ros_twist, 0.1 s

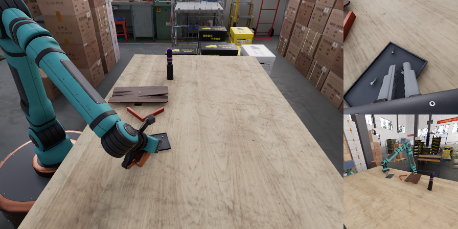R 619 -311 29, 50 58 -65, 76 -65 0, 12. Base. Camera 601 -898 572, 10 81 -58, 99 -14 -1

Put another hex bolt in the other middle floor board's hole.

twist: {linear: {x: 0.004, y: -0.001, z: -0.021}, angular: {x: 0.00, y: 0.00, z: 0.00}}
gripper: {position: 0.012}
cmd_vel: {linear: {x: 0.000, y: 0.000}, angular: {z: 0.00}}
